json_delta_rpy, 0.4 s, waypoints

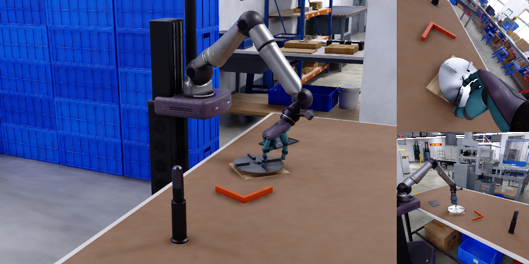R 486 -248 38, 1 -2 -100, -70 -71 1, 36, tips 15 11 125, 15 82 126, 6 44 65, -10 41 58, -21 40 53. Base. Camera 1053 -1987 682, -43 86 -29, 89 45 -1

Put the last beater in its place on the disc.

{"arm": {"position": {"x": 0.9, "y": -0.1, "z": 8.5}, "grip": 0.40, "thumb": {"thumb_x": 0.1, "thumb_y": -1.3, "thumb_z": 0.0}, "index": {"index_x": 0.0, "index_y": 1.9, "index_z": 0.0}, "middle": {"middle_x": 0.0, "middle_y": 0.0, "middle_z": 2.3}, "ring": {"ring_x": -0.1, "ring_y": -0.8, "ring_z": 1.5}, "little": {"little_x": 0.0, "little_y": -0.8, "little_z": 2.1}}, "base": {"forward": 0.1, "left": -0.1, "turn_left": 0.0}}
